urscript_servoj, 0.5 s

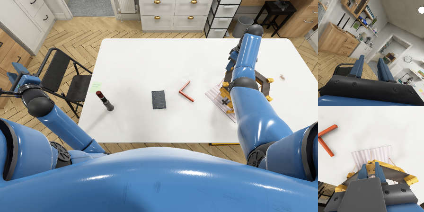R joints 21 54 48 0 -102 -58, 667 -448 205, 0 -1 -100, 59 -80 0, 24. L joints 45 0 130 1 -35 -150, 450 588 418, 70 71 8, 58 -64 50, 40. Torso joints 681. Base. Head 0 64. Camera 92 0 826, 44 0 -90, 0 -100 0
servoj([0.3743, 0.9359, 0.8405, -0.0052, -1.7807, -1.0121]) # right
rq_move(191) # right
servoj([0.7924, -0.0014, 2.2758, 0.0113, -0.6161, -2.6257]) # left
rq_move(146) # left
set_torso([0.681])
set_base([0.000, 0.000, 0.0000])
set_head([0.0010, 1.1187])

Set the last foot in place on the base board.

servoj([0.3742, 0.9347, 0.8396, -0.0054, -1.7784, -1.0119]) # right
rq_move(148) # right
set_head([0.0038, 1.1187])
